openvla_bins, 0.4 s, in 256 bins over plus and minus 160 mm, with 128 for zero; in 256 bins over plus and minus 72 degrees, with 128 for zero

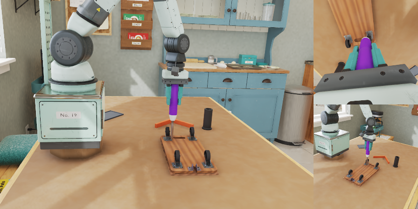R 66 -12 1111, -4 97 25, -99 -1 -11, 32. Camera 453, 4 -96 -26

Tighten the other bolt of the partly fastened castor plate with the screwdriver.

128 129 127 128 128 128 1
